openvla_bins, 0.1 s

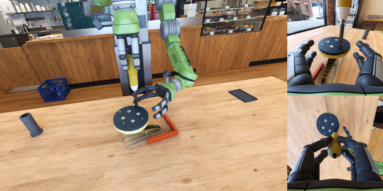R -37 -96 427, 8 84 53, -2 -53 85, 8, tips 19 -12 145, 18 12 144, -18 11 144, -18 -12 144. L 5 33 514, -77 46 -43, -61 -38 69, 110, tips 19 63 147, 18 -63 147, -18 -62 147, -18 62 147. Base. Camera 437, -7 -84 -53

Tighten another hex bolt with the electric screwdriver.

128 128 128 128 128 128 0 128 128 128 128 128 128 128 128 128 128 128 128 128 128 128 128 128 128 221 128 128 128 128 128 128 128 128 128 128 128 128 128 128 128
